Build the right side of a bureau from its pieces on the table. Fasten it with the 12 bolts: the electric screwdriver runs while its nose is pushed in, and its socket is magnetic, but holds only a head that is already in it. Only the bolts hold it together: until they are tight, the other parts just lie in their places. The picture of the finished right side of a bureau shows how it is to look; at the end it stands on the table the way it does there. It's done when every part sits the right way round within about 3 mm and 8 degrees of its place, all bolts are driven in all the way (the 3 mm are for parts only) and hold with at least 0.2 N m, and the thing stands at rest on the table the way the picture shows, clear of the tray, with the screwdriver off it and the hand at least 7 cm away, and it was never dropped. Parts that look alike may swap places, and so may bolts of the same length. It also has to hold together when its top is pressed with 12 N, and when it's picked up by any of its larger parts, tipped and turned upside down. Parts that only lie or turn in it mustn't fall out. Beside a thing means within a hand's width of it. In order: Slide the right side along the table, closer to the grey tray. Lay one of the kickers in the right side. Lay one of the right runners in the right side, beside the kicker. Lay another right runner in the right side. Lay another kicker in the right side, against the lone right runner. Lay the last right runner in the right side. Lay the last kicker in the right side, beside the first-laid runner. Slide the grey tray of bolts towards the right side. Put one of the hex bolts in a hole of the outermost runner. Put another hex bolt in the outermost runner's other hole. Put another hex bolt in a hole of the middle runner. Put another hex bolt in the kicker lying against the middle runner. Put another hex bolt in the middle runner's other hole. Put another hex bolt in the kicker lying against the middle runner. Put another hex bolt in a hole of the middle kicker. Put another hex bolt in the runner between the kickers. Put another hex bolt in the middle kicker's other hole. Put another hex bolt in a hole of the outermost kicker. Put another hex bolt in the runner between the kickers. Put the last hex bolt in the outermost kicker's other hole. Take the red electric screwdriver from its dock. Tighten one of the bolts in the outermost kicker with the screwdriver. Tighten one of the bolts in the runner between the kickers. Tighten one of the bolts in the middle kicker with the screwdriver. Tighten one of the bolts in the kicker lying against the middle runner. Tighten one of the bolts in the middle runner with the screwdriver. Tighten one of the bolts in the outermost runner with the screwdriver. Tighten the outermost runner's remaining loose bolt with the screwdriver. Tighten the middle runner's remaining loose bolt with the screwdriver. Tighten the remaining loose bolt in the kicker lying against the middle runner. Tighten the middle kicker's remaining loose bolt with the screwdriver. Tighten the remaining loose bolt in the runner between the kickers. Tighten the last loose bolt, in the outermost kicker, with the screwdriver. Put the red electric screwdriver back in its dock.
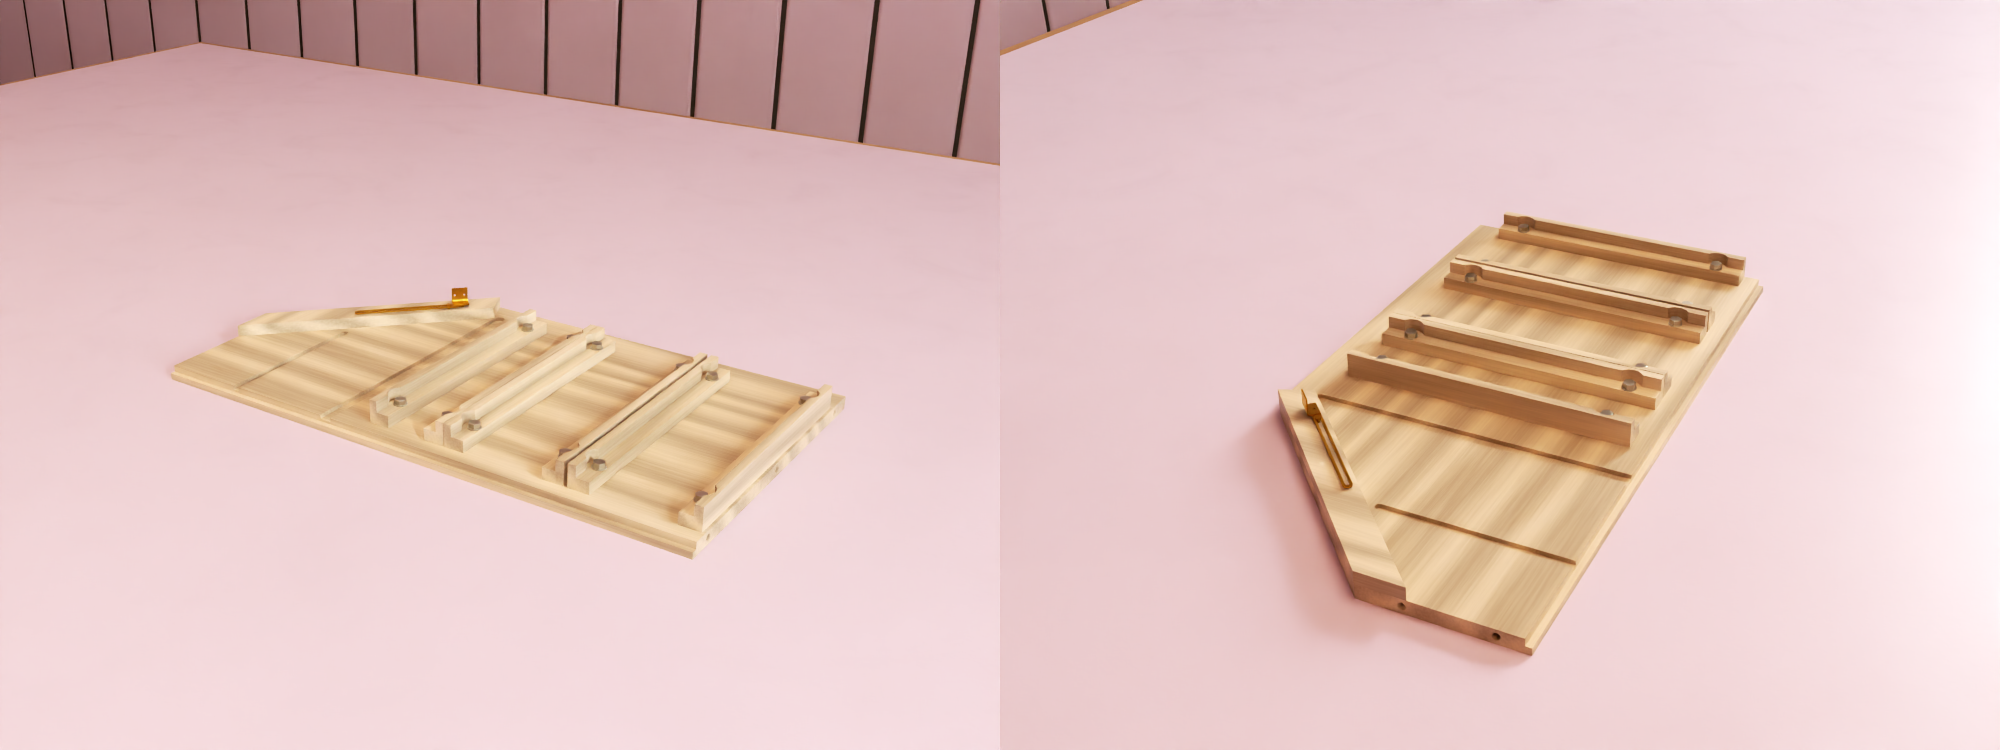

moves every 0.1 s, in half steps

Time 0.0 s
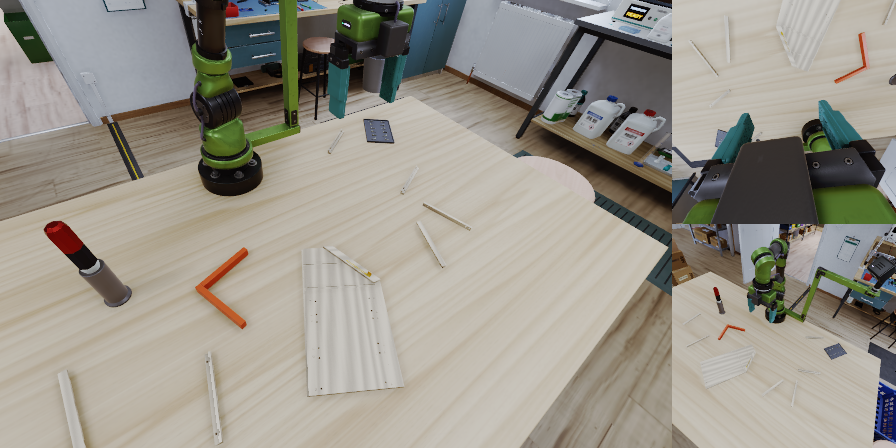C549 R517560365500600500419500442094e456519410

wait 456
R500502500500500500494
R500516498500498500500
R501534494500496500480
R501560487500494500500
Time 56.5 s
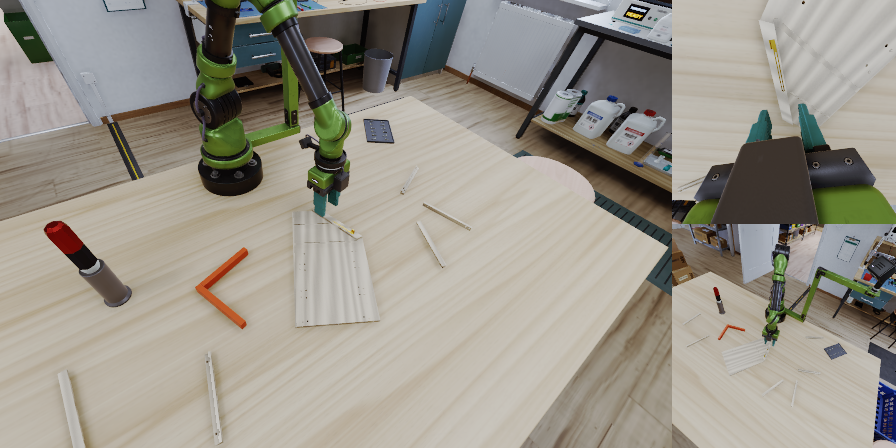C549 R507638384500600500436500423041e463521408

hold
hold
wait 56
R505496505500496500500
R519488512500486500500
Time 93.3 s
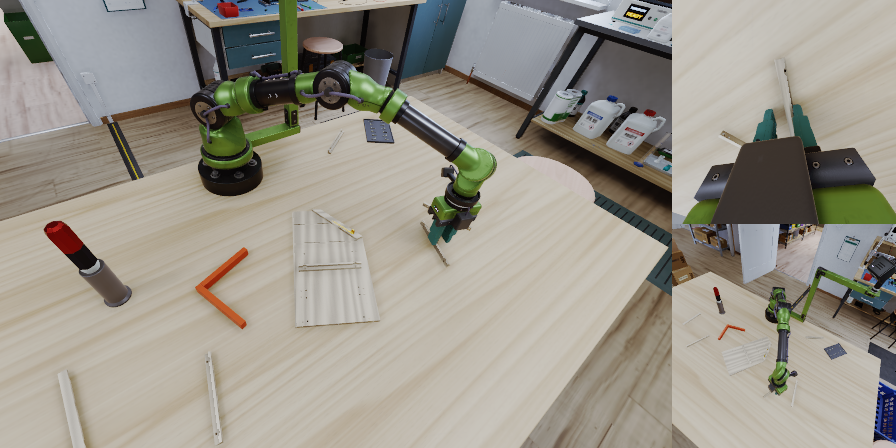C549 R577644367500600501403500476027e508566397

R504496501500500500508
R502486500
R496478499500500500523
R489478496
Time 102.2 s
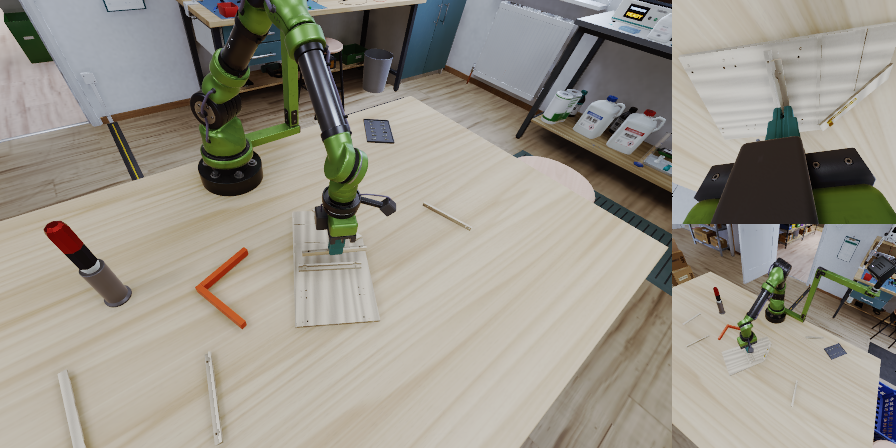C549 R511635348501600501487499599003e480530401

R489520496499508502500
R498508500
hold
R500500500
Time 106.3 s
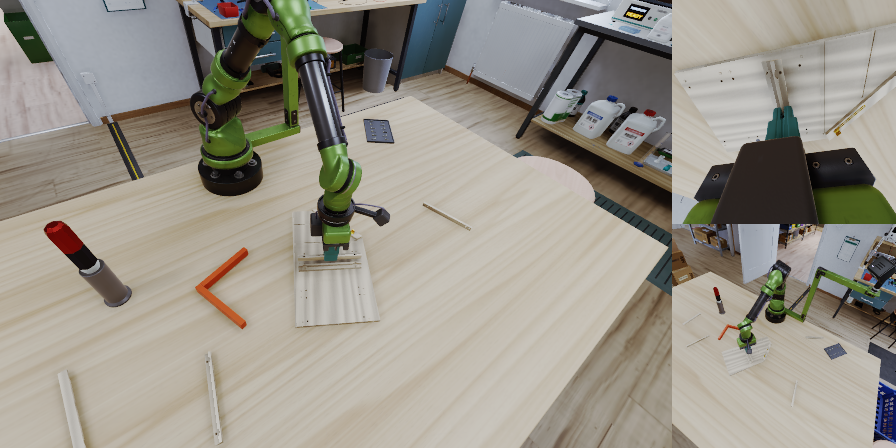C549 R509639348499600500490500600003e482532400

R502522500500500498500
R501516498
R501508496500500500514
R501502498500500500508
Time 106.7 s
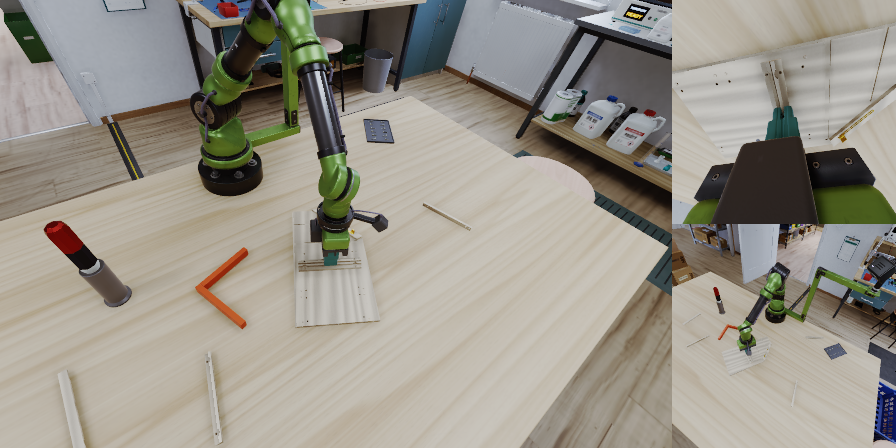C549 R509643347500600500490500600003e483533399

hold
hold
hold
hold
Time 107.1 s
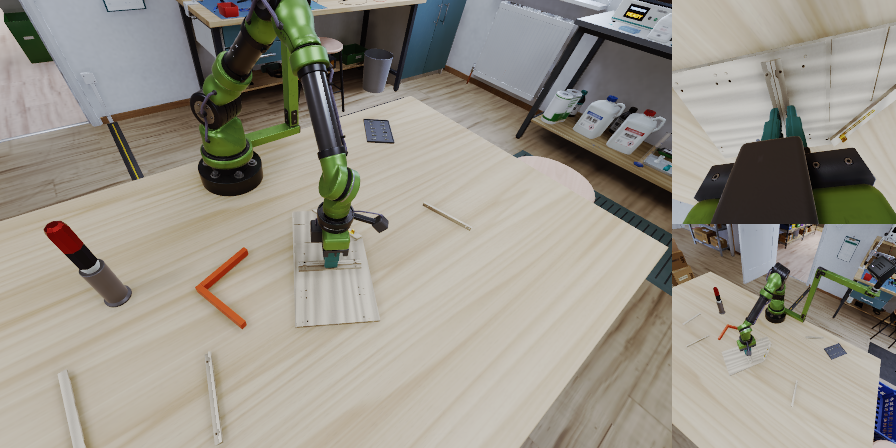C549 R510643347500600500490500600011e483533399

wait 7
R500496500500500500515
R500486500
R500474500500500500539
R500474500
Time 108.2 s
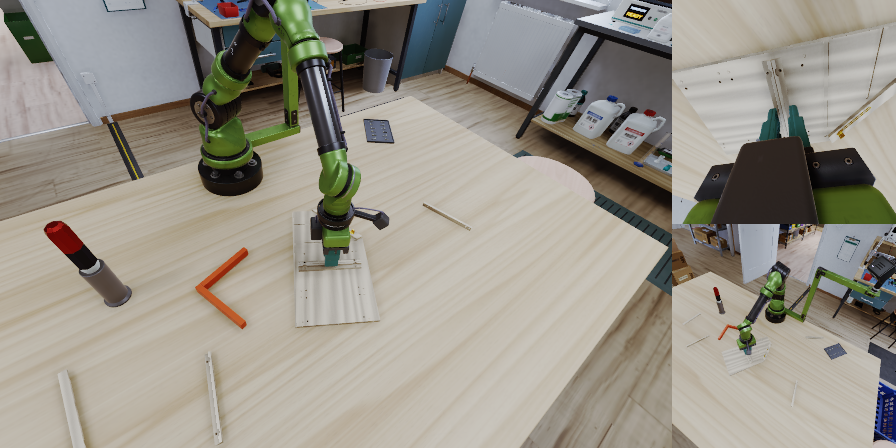C549 R510640347500600500490500600024e482532400

R498480499
R500490498
hold
hold
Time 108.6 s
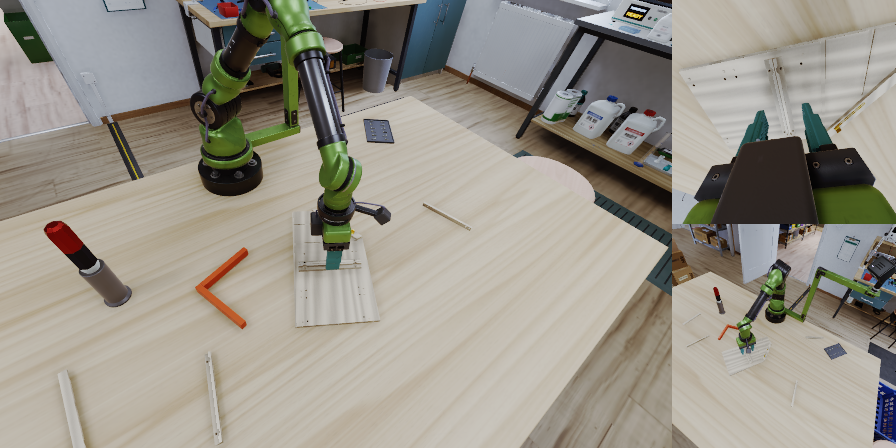C549 R509637347500600500490500600050e481531400

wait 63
R502498501500498500500
R514492507500486500500
R530484515500472502503
R551474525499456502500
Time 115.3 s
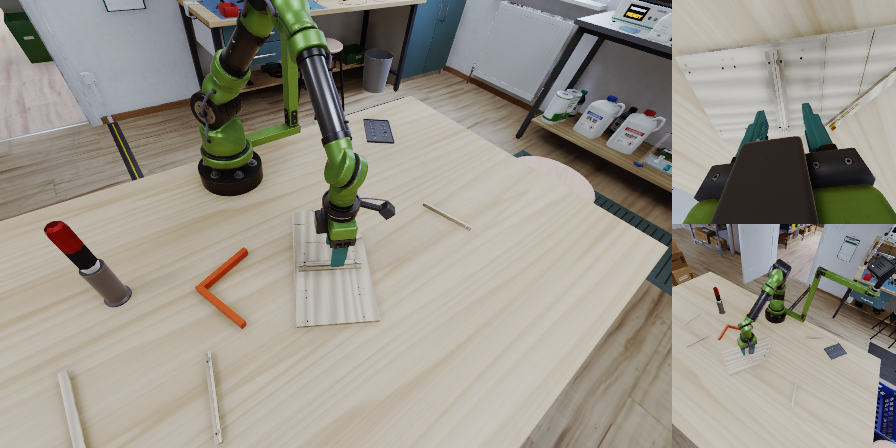C549 R512636348500600500483500599050e481531401

R567470531499444502496
R575474538499436504500
R577480539499434504494
R576486542499434502500
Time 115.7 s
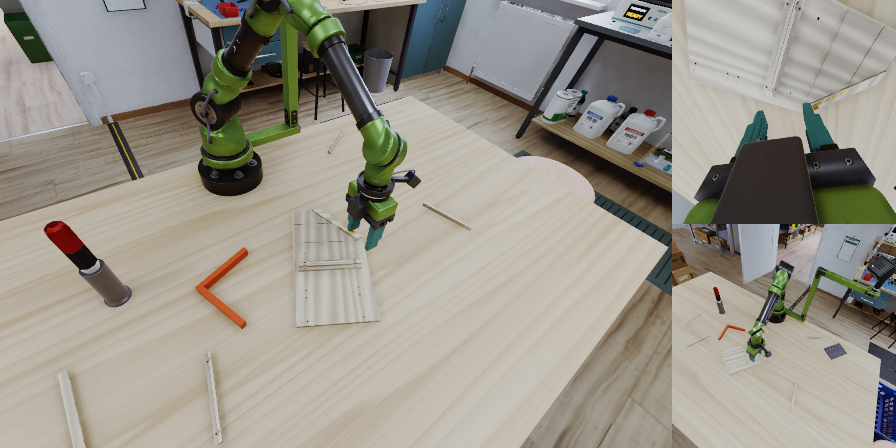C549 R528630356497600498439500579045e483532404

R574490544497434503500
R574494544496434501500
R575496546498436500497
R575498546496436501500
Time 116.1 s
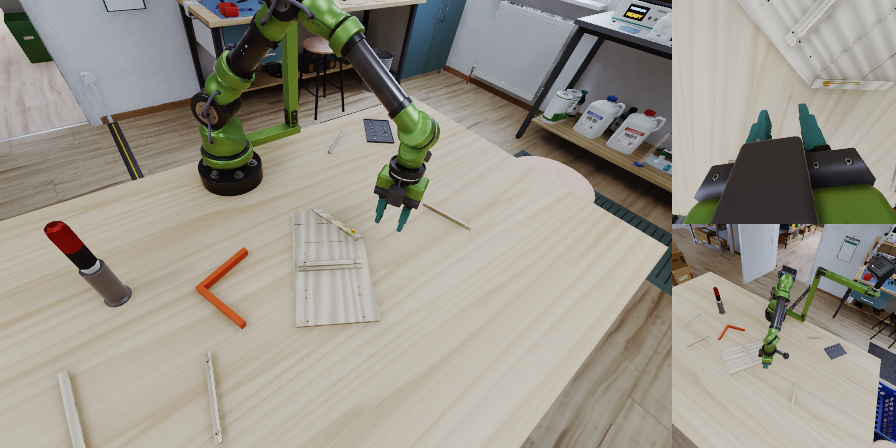C549 R542628364498600495411500545041e488535406

R573502548496434501500
R572506551496434501500
R572508551496434499500
R570510551498434499500
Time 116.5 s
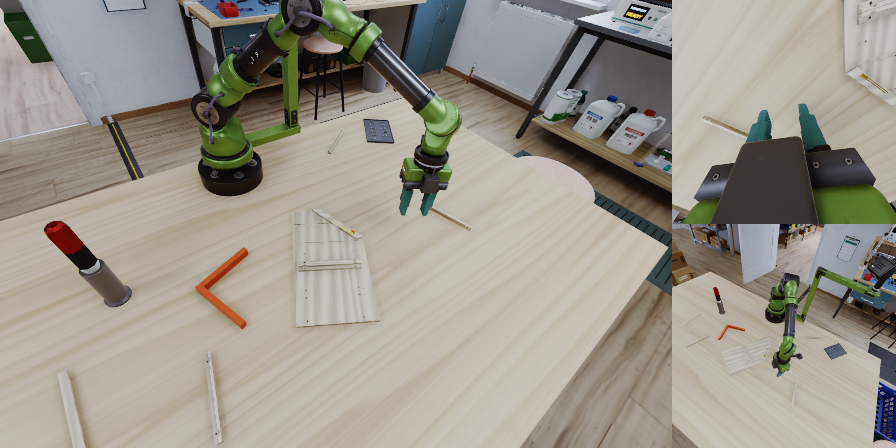C549 R560629377501600491400500491041e494540408

R568512552498436499500
R566518554497436497500
R567524556497434497500
R562530555497436497500
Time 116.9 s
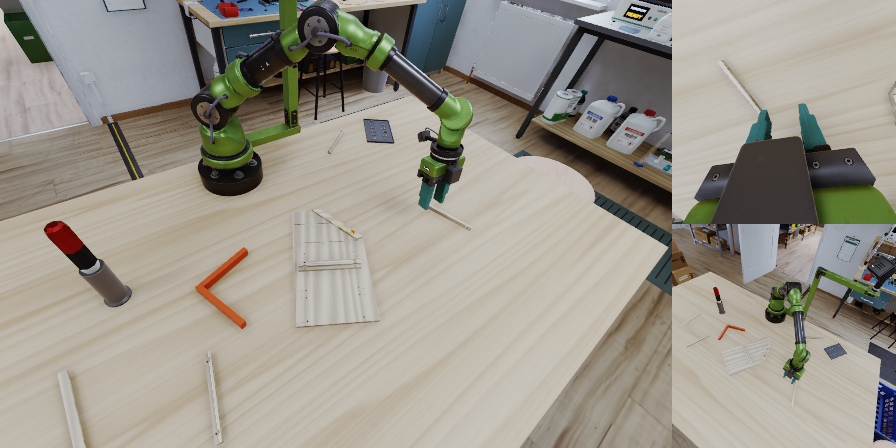C549 R573632387506599491413501450041e501547410

R555534549497442497500
R538534532498462499500
R520528516498480499500
R508516506
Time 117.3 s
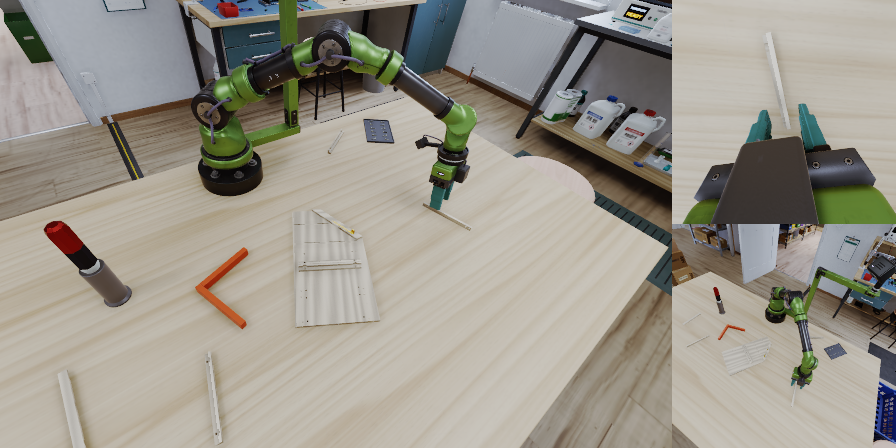C549 R583640396511599491437500422041e506554411

hold
hold
hold
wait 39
R500502500
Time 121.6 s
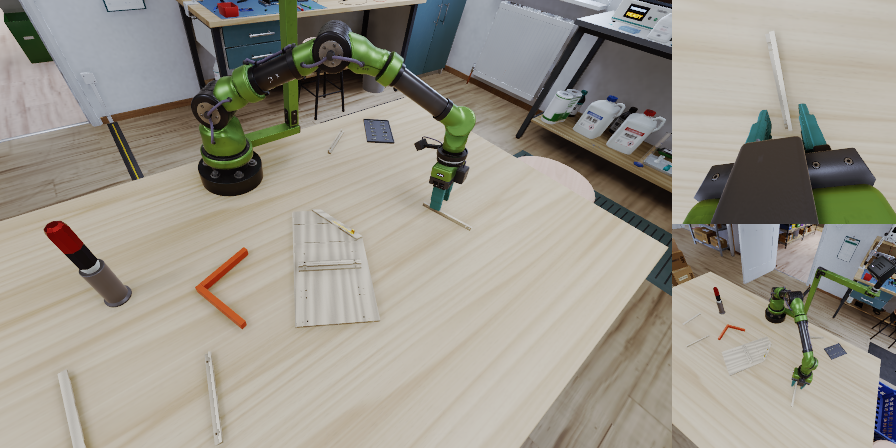C549 R583641396511599491437500422041e506554411

R500510500
R500520500
R500524500
R500522500
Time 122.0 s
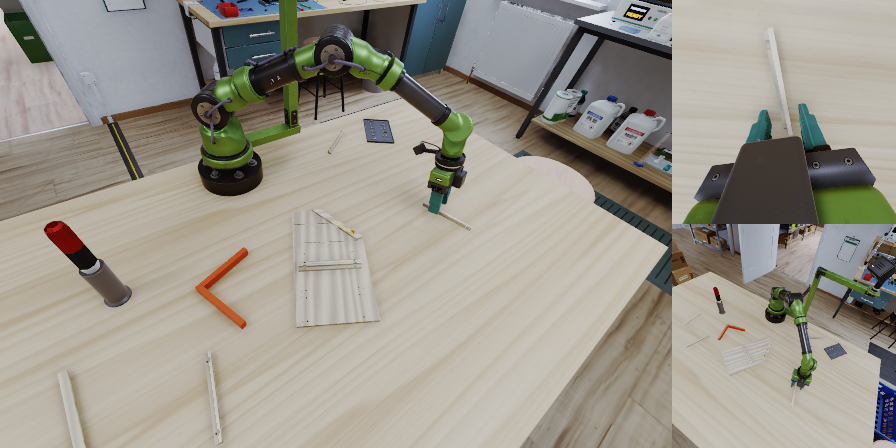C549 R583645396511599491437500422041e507556410

R500518498
R500514498
R500508500
hold
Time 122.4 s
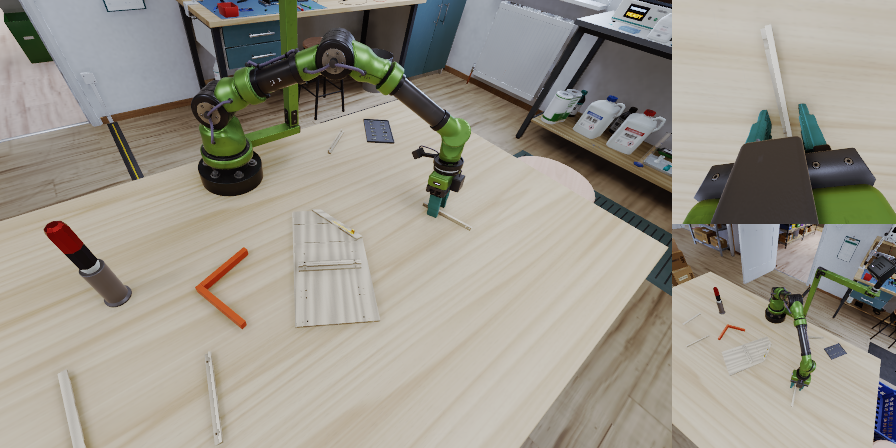C549 R583647396511599491437500422041e507557410

hold
R500500500500500500468
hold
hold
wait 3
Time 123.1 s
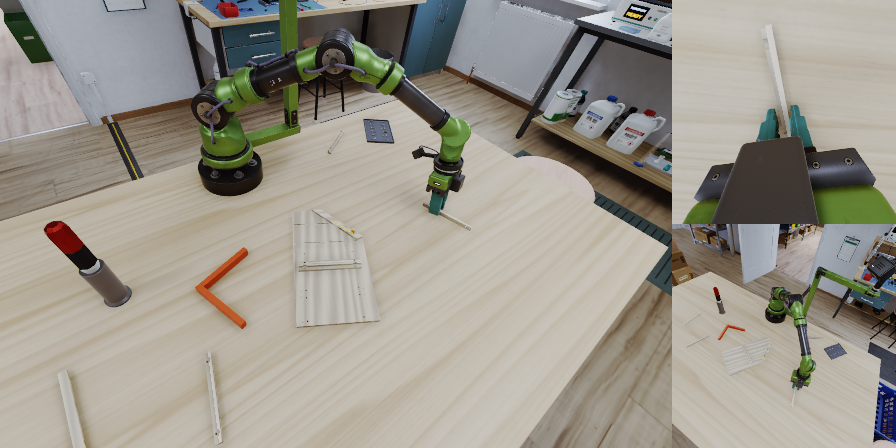C549 R583647396511599491437500422013e507557410

hold
hold
R496500501500500500497
R486500503500500500505
R479500505
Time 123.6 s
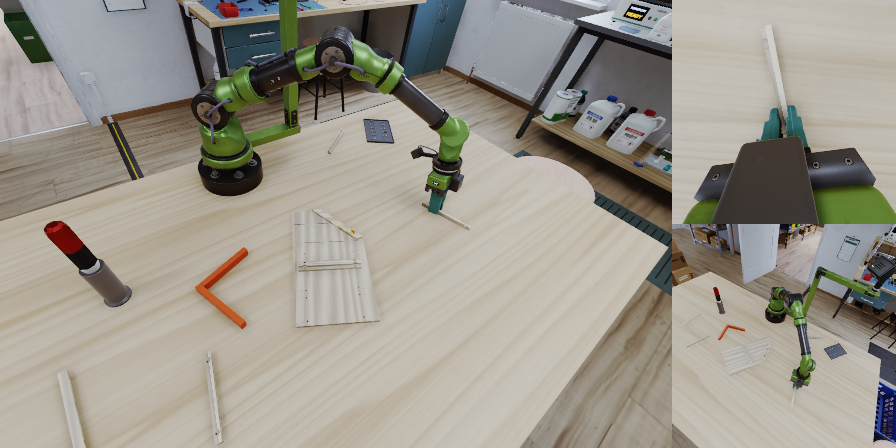C549 R582647396511599491437500422012e507556410

R477500506
R476500504
R479500505
R482500504500500500528
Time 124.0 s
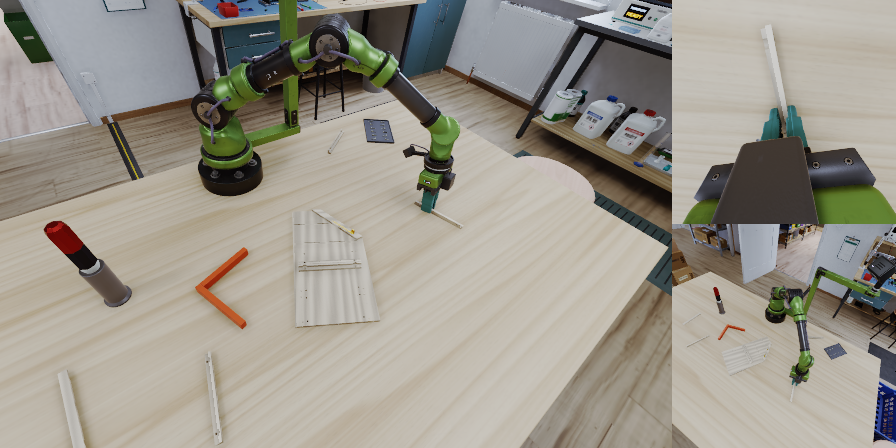C549 R578647397511599491437500422012e504551411

hold
hold
hold
hold
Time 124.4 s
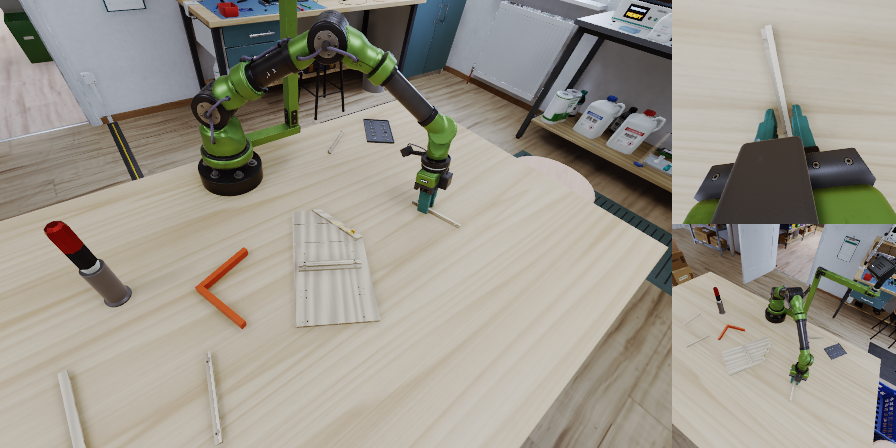C549 R576647398511599491437500422032e503550411

hold
hold
hold
R500494500
R500480500
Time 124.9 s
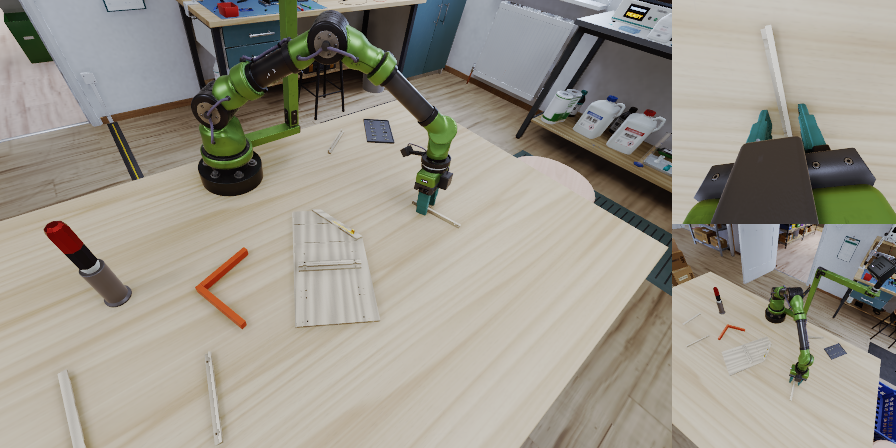C549 R576647398511599491437500422040e503550411

R500470500
R500470500
R500478500
hold
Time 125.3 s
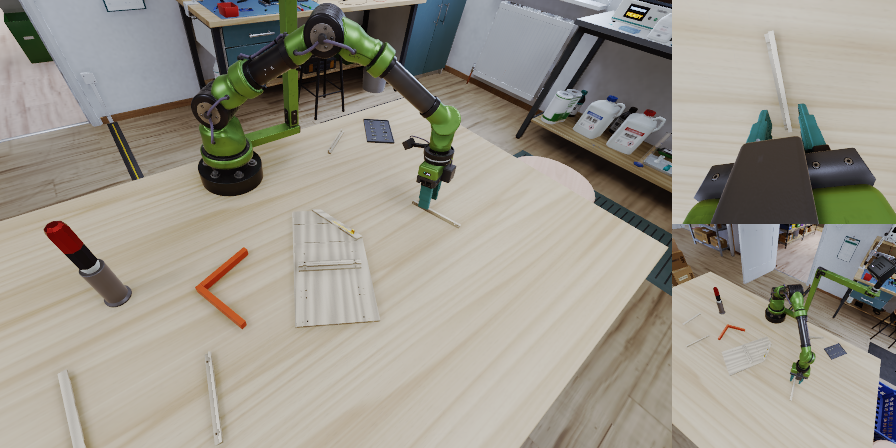C549 R576641398511599491437500422040e502548411

R500496500
hold
R500500500
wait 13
R500498500
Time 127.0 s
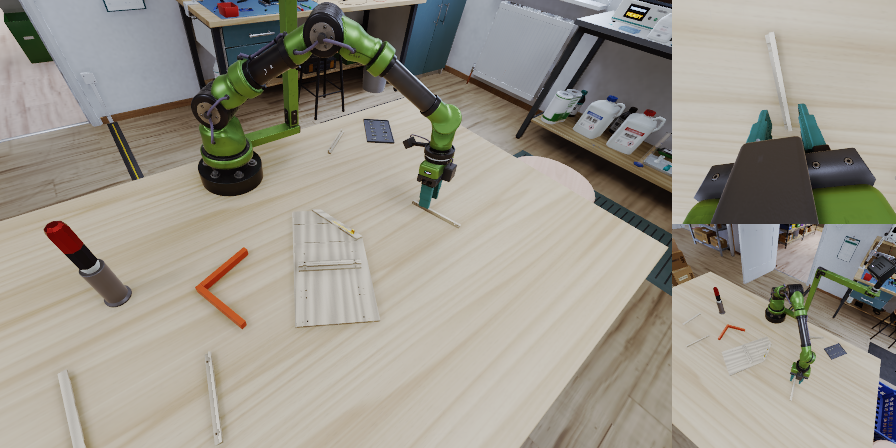C549 R576640398511599491437500422040e501548411

R501488498502500501500
R505474495503500503508
R514460489506500507500
R523454482509500510510
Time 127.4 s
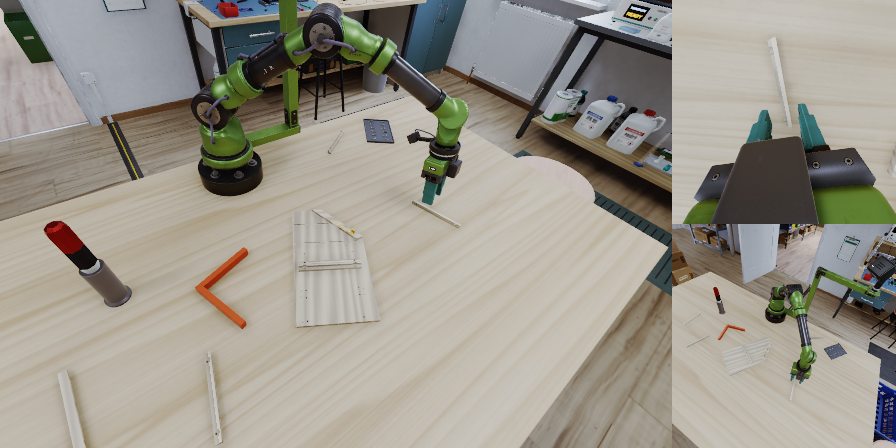C549 R577635396509599494437501422040e502548410

R525474477509500512500
R524502480510500514500
R515520486506500509500
R505522495
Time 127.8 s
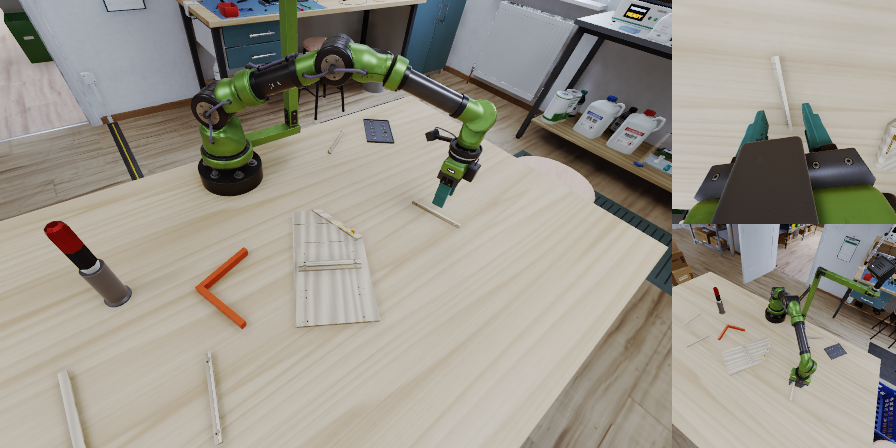C549 R582634392500600500437500422050e508559407

R500514500
hold
hold
hold
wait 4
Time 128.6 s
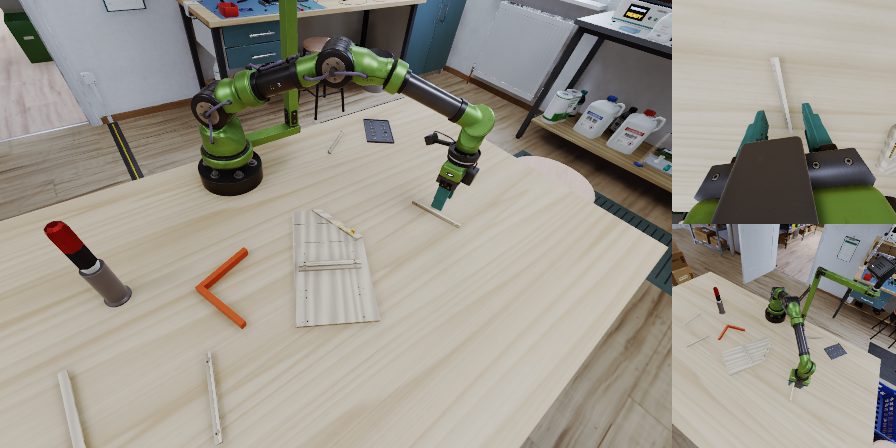C549 R582635392500600500437500422050e508560406

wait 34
R500500500502500500486
R503506503509500494500
R505514505516500488466
R506520507523500482500
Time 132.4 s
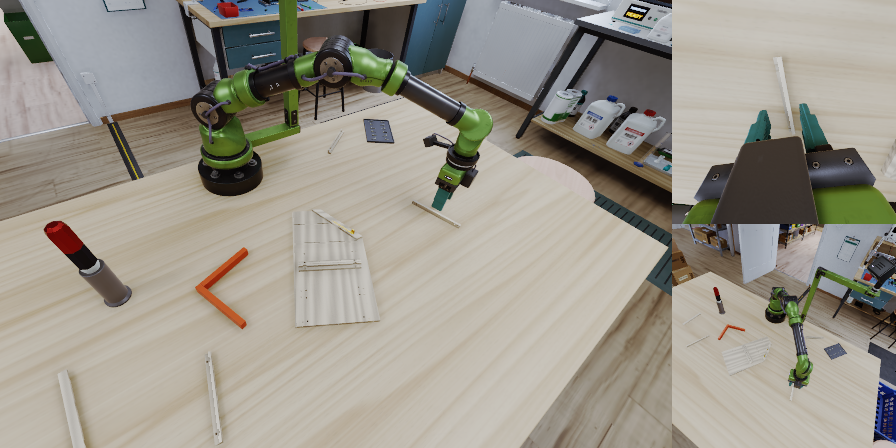C549 R583637393505600506438508422036e507559404

R506522509527500477464
R508522508525500477500
R506522509523500482500
R503520505514500489500
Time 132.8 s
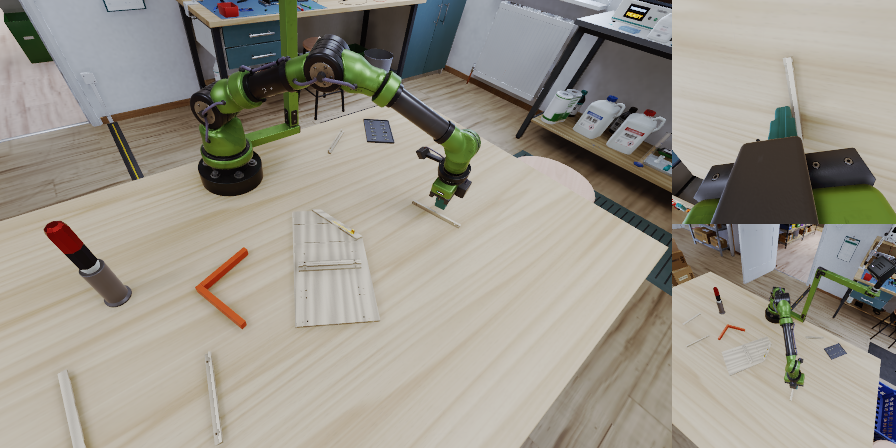C549 R584641395519595524441531426000e503557395

R500518502507500494500
R500514502
R500512500
R500506498
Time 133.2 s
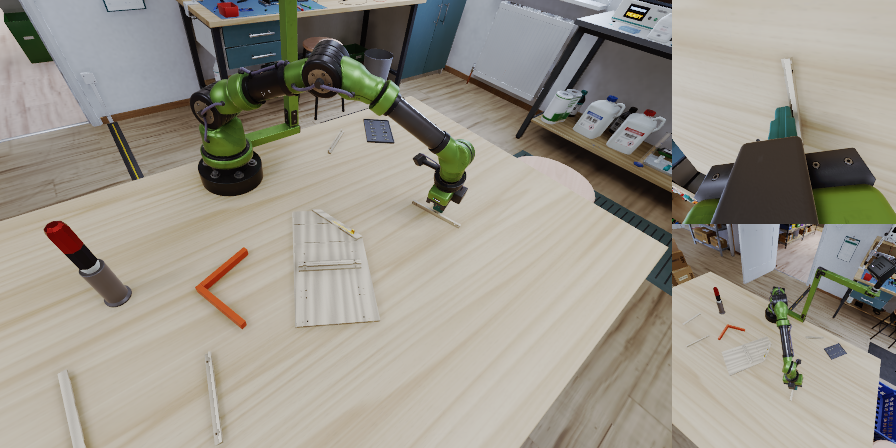C549 R584645395522594527441535427000e503558393

R495502497
R495498495
R494496493
R494496493
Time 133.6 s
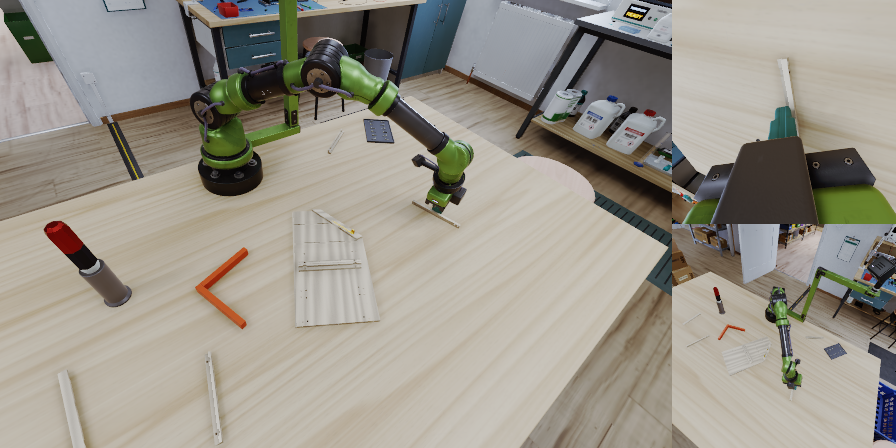C549 R584645394522594527441535427000e502558393

R494496493
R494498493
R494500493
R496500493
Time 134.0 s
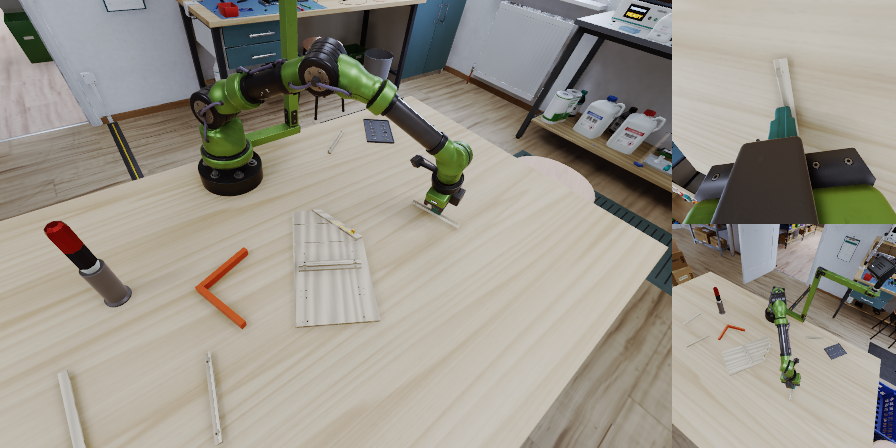C549 R582644393522594527441535427000e501557392

R497498495498500500514
R495490495495500505510
R495482495488500511535
R497480495477500518500
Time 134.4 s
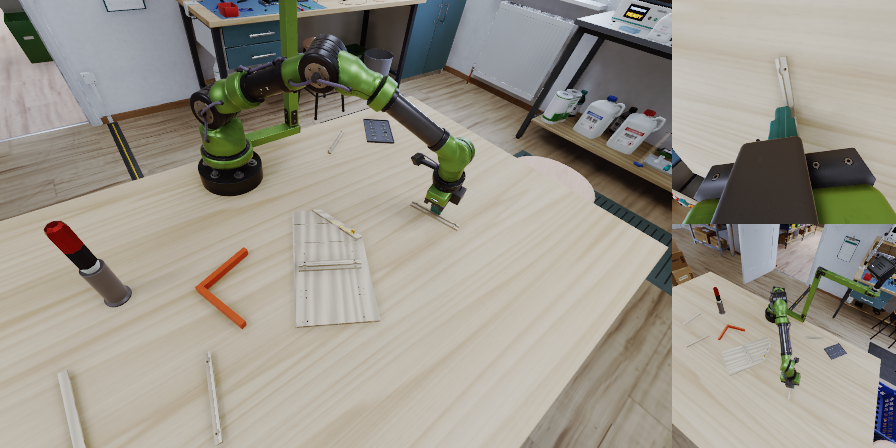C549 R581642391518596523440529426000e502556394

R497486495471500523540
R497490495471500523537
R497492497474500521500
R498494499484500512500
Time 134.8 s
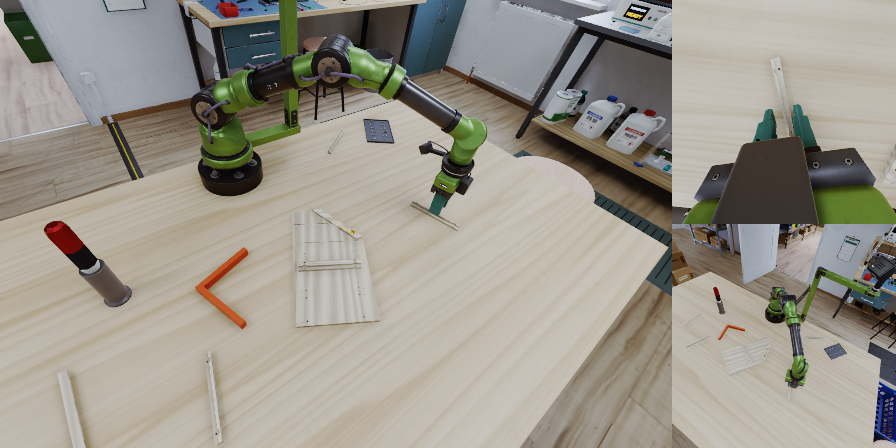C549 R580640390502600503437504422034e507559404

hold
hold
hold
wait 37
R500504500500500500475
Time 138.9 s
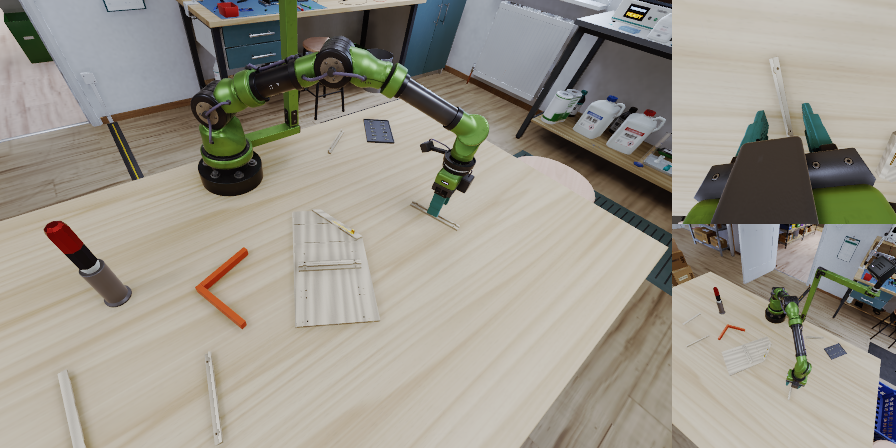C549 R580639390501600501437501422050e507559405

R502510501
R503516503500500500464
R503522503
R502524501
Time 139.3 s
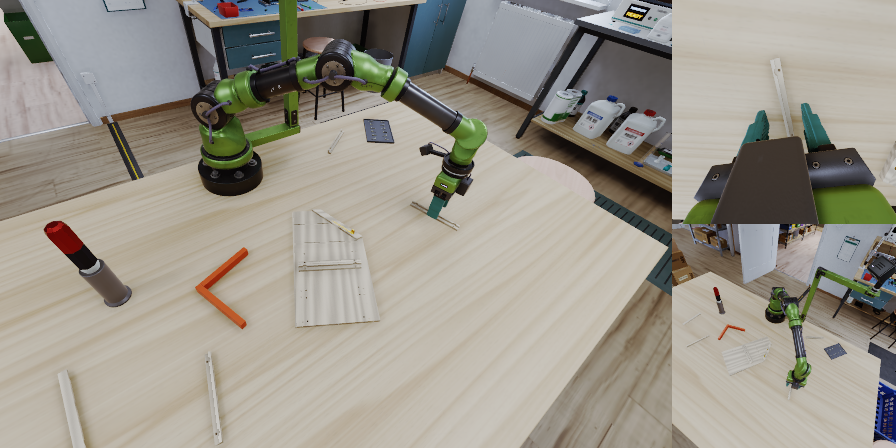C549 R581643391501600501437501422041e508561405

R502522501
R502514501
R500506502
hold
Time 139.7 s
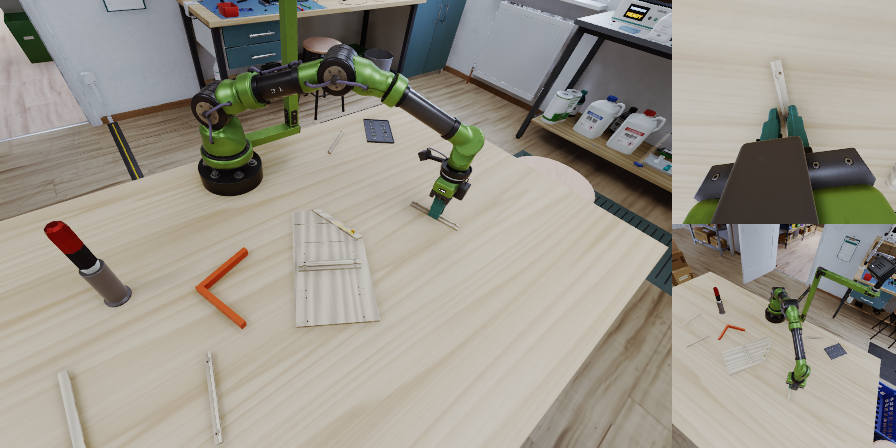C549 R581646391501600501437501422014e509563405

R500500500
R500500498500500500486
hold
hold
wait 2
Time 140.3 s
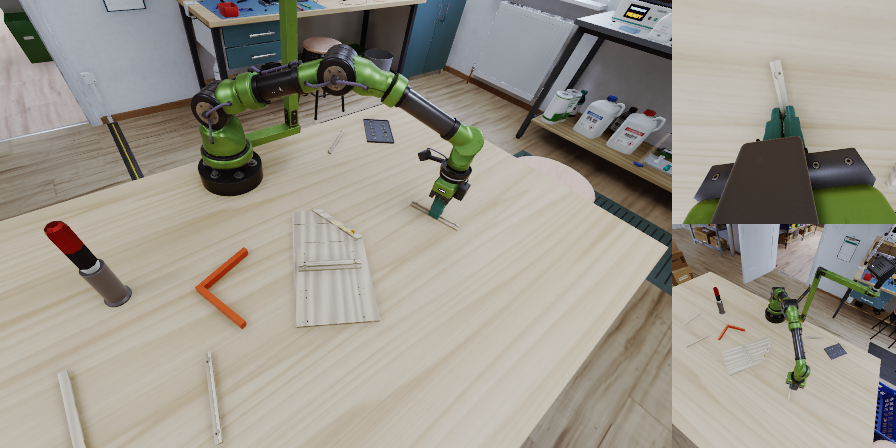C549 R581646391501600501437501422004e509562405

R500500500
hold
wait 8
R500494500
R498478499
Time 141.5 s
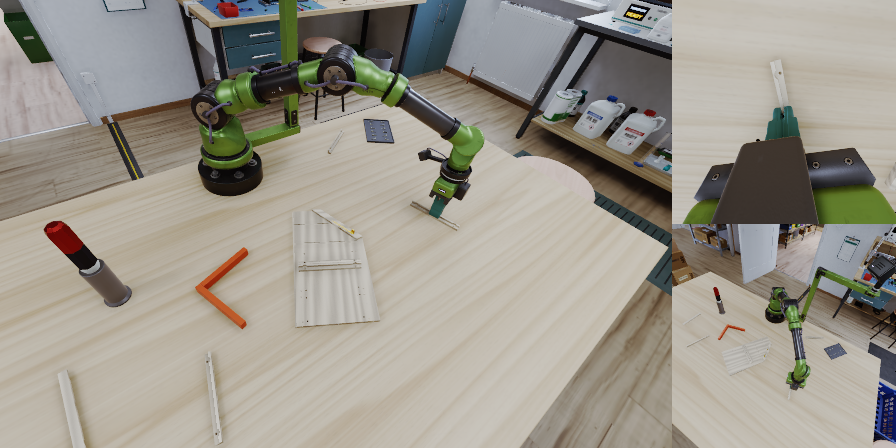C549 R581646391500600501437501422003e509562405

R492460492500498500500
R477448475500492500500
R463446457500484502500
R447454443500480502500
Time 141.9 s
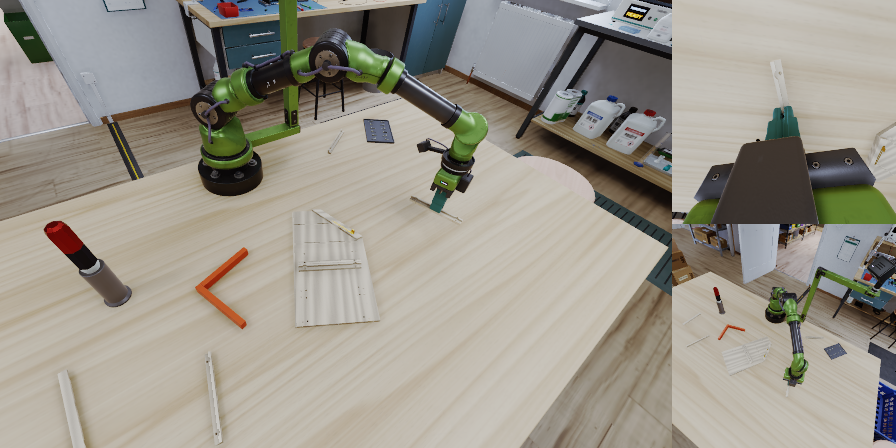C549 R576635386501600501442501418003e504555403

R439464432500478502500
R433474427500476500500
R429482426500474500500
R428486429500476500500
